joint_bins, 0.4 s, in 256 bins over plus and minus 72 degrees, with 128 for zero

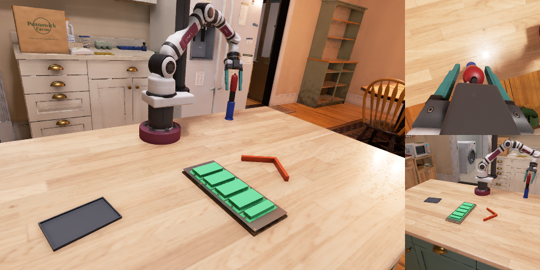R joints -107 42 74 -44 92 105, -58 438 168, 33 -12 -93, -35 -94 0, 60. Camera 863 -447 431, -73 56 -39, 58 81 9

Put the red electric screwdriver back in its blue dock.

128 125 122 123 140 120 192
